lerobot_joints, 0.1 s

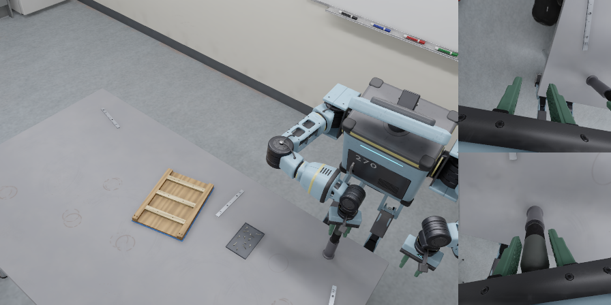R joints 113 14 -91 106 -93 90 63, 406 5 914, -1 0 -100, 50 -87 -1, 44. L joints 126 56 -89 114 -81 96 58, 455 268 1013, 0 0 -100, 0 -100 0, 40. Torso joints 411. Base. Camera 1440 175 2212, -59 -40 -70, -61 79 7
{"right_j1.pos": 113.2, "right_j2.pos": 13.8, "right_j3.pos": -90.6, "right_j4.pos": 106.5, "right_j5.pos": -92.8, "right_j6.pos": 89.5, "right_j7.pos": 62.9, "right_grip.pos": 40, "left_j1.pos": 126.4, "left_j2.pos": 56.2, "left_j3.pos": -88.9, "left_j4.pos": 113.8, "left_j5.pos": -80.7, "left_j6.pos": 96.4, "left_j7.pos": 58.3, "left_grip.pos": 37, "t1.pos": 411.2, "forward.pos": 0.0, "left.pos": 0.0, "turn_left.pos": 0.0}

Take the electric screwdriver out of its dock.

{"right_j1.pos": 113.2, "right_j2.pos": 13.8, "right_j3.pos": -90.6, "right_j4.pos": 106.5, "right_j5.pos": -92.8, "right_j6.pos": 89.5, "right_j7.pos": 62.9, "right_grip.pos": 10, "left_j1.pos": 126.4, "left_j2.pos": 56.2, "left_j3.pos": -88.9, "left_j4.pos": 113.8, "left_j5.pos": -80.7, "left_j6.pos": 96.3, "left_j7.pos": 58.3, "left_grip.pos": 37, "t1.pos": 411.2, "forward.pos": 0.0, "left.pos": -0.1, "turn_left.pos": 0.0}
